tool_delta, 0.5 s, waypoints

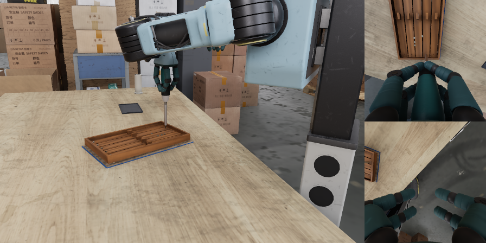R 143 133 1295, 0 100 0, 50 0 87, 30, tips 19 -23 109, 19 23 109, -19 23 109, -19 -23 109. L -53 235 1060, 1 100 0, -62 0 79, 0, tips 21 5 129, 19 -8 130, -19 -3 128, -19 8 131. Base. Camera 411, 1 32 95, 100 -2 0

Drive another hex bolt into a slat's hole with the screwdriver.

R500500500500500500501t500500500i500500500m500500500r500500500 L500501508t498494497i500516492m500511494r500483492 B500500500
